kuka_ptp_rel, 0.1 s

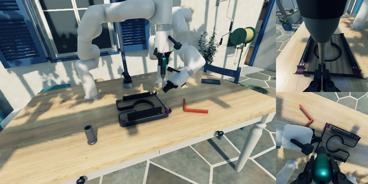R joints 38 30 20 64 -10 88 38, 444 140 314, 1 -1 -100, 32 -95 1, 36. L joints 25 6 -28 140 71 67 -142, 443 165 134, 1 -85 -53, -100 -1 0, 2. Camera 1072 -184 487, -86 22 -46, 29 95 -8

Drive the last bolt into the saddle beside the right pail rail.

R: GRIP(0.0)
L: GRIP(15.7)
